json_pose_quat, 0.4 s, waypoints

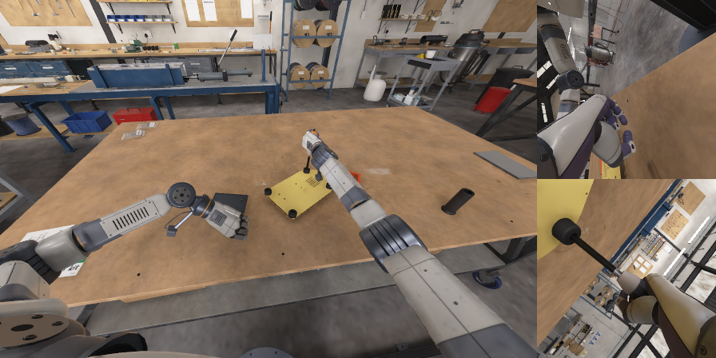R 886 -55 180, 91 -41 -6, 41 91 -11, 0, tips 35 64 103, 20 38 67, 6 37 67, -9 33 63, -22 31 61. L 437 172 58, 47 -34 -82, 52 85 -5, 3, tips 17 -34 107, 18 -60 108, 6 -43 74, -10 -40 66, -21 -39 59. Base. Head 12 42. Camera 130 17 582, 73 15 -67, 20 -98 0
{"right": {"position": [0.886, -0.055, 0.180], "rotation": [0.660, 0.116, 0.720, -0.181], "gripper": 0.000, "thumb": [0.035, 0.064, 0.103], "index": [0.020, 0.038, 0.067], "middle": [0.006, 0.037, 0.067], "ring": [-0.009, 0.033, 0.063], "little": [-0.022, 0.031, 0.061]}, "left": {"position": [0.437, 0.172, 0.058], "rotation": [0.283, 0.253, 0.919, -0.105], "gripper": 0.003, "thumb": [0.017, -0.034, 0.107], "index": [0.018, -0.060, 0.108], "middle": [0.006, -0.043, 0.074], "ring": [-0.010, -0.040, 0.066], "little": [-0.021, -0.039, 0.059]}, "base": [0.000, 0.000, 0.000], "head": [0.206, 0.731]}

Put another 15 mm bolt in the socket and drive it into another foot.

{"right": {"position": [0.887, -0.057, 0.175], "rotation": [0.663, 0.116, 0.716, -0.184], "thumb": [0.035, 0.066, 0.102], "index": [0.022, 0.047, 0.057], "middle": [0.005, 0.046, 0.058], "ring": [-0.010, 0.044, 0.053], "little": [-0.022, 0.039, 0.048]}, "left": {"position": [0.438, 0.172, 0.057], "rotation": [0.282, 0.253, 0.920, -0.105], "thumb": [0.018, -0.034, 0.106], "index": [0.018, -0.061, 0.108], "ring": [-0.010, -0.040, 0.065]}, "head": [0.205, 0.731]}
